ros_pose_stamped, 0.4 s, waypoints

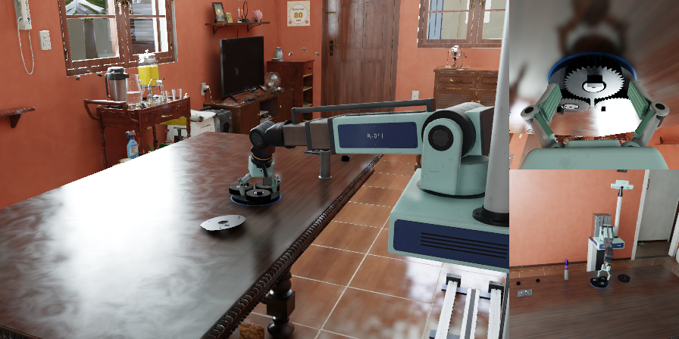R 664 -249 36, 25 -29 -92, 77 64 1, 96. Base. Camera -28 1194 578, 42 -86 -28, -90 -43 -2
pose: {position: {x: 0.6641, y: -0.2486, z: 0.0360}, orientation: {x: 0.417, y: 0.887, z: -0.079, w: 0.178}}
gripper: {position: 0.0960}
base: {forward: 0.0000, left: 0.0000, turn_left: 0.000}

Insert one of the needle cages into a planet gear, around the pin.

pose: {position: {x: 0.6580, y: -0.2485, z: 0.1941}, orientation: {x: 0.426, y: 0.903, z: -0.022, w: 0.038}}
